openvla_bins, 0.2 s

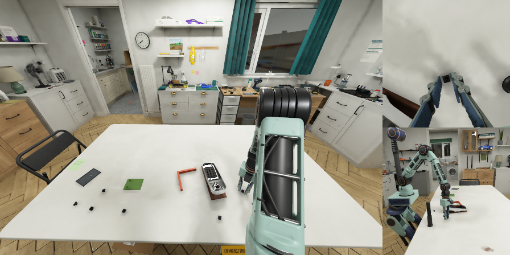R 300 355 734, 0 84 54, 83 30 -47, 25. Base. Head 1 33. Camera 725, 0 -84 -54

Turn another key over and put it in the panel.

128 128 128 128 128 128 17 128 128 128 128 128
